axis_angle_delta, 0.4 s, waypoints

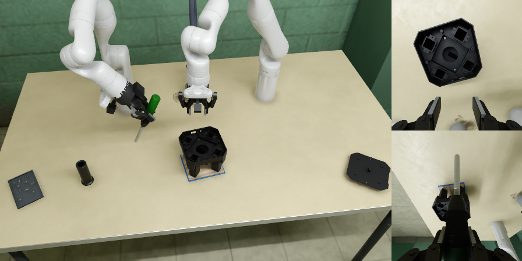R 419 -208 292, 0 58 -82, -100 0 0, 30. L 377 -35 247, -9 0 -100, -12 -99 1, 50. Camera 1292 -143 1121, -68 7 -73, 12 99 -1

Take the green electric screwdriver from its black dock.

right position: 0.0 0.0 0.1; rotation: -0.77 -0.63 -0.08 0.1; gripper: 2.1
left position: -1.4 -0.1 6.5; rotation: -0.01 0.21 0.98 26.6
